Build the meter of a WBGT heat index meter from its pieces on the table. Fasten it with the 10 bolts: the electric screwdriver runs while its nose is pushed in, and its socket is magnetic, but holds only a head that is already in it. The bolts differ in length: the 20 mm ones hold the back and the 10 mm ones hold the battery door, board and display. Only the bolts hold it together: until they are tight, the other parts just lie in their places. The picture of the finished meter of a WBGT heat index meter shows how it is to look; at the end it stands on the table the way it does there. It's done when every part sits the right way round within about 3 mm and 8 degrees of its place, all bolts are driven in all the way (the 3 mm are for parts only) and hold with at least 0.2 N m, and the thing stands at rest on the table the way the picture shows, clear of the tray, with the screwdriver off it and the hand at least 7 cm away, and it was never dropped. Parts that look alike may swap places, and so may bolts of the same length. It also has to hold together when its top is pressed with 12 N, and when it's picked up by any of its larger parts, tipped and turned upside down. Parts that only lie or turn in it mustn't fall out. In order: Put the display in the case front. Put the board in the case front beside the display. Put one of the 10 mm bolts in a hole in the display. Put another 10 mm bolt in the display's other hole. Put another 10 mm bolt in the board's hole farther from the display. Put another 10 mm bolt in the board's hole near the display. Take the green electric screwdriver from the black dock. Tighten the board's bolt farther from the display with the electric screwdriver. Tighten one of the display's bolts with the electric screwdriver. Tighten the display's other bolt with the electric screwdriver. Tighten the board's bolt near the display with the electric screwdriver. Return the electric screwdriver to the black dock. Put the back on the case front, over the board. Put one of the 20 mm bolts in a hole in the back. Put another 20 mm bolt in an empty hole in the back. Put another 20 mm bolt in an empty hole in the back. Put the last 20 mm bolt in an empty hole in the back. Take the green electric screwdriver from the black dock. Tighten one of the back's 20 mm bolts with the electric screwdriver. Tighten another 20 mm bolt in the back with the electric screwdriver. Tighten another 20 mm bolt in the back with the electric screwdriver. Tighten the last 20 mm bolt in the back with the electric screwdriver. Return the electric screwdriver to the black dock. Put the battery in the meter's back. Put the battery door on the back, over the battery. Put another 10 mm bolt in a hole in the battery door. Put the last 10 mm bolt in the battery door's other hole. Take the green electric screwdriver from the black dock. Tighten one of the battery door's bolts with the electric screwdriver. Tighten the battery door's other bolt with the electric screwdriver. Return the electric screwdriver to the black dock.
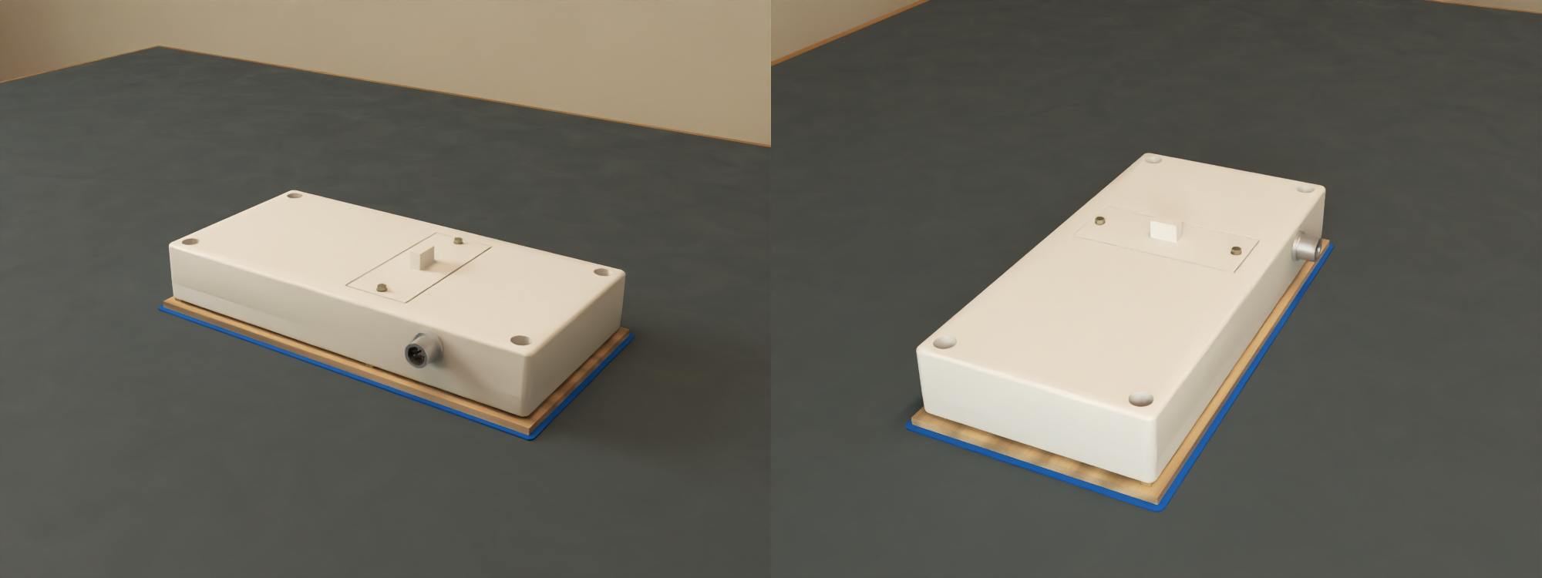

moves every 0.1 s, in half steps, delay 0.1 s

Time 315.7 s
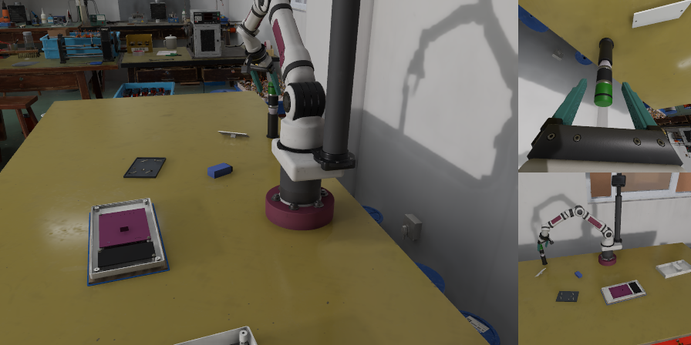C524 R511598630529586543417501555066

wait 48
R499500499500500500503
R493502493500498500500
R484504482499494501496
R464504462499486501500
R448504442496480502491
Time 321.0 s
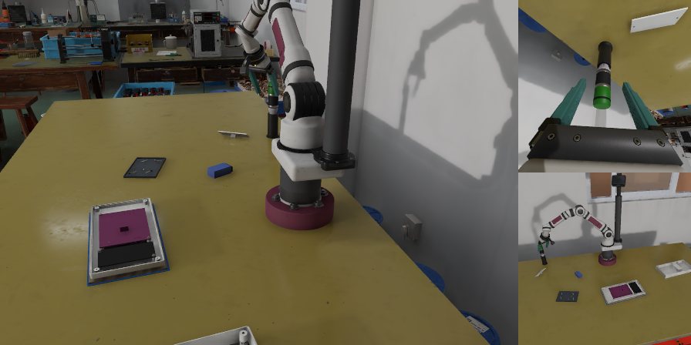C524 R509598627527586543415501553064

R437504426494476503500
R434506418492474503497
R432510411492474503500
R435512405490474505500
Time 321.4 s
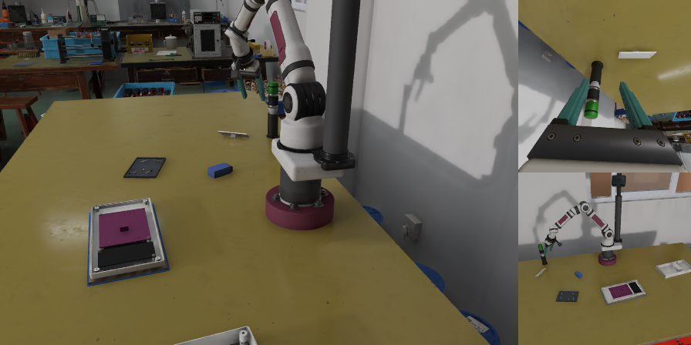C524 R496599612519588545407501537057

R439512404489474503500
R442512401487474502500
R444512398487474502500
R449510399486472503500
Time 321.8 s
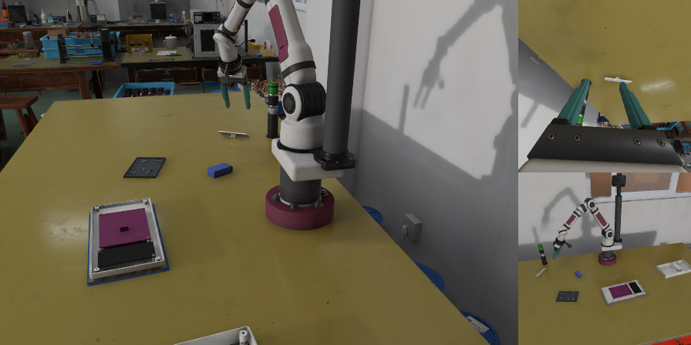C524 R483602592509590542402501519057

R451510396486472503500
R455510394487474502500
R458512392486474501500
R461512391486474501500
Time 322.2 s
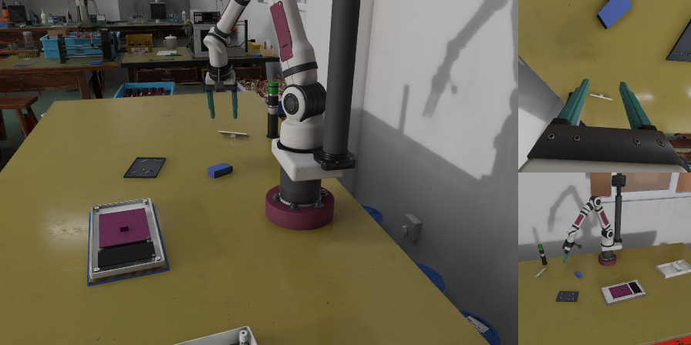C524 R474604571501593536400501500057

R462512390486474501500
R464510388484472499500
R468510387484472499500
R471510387484474499500
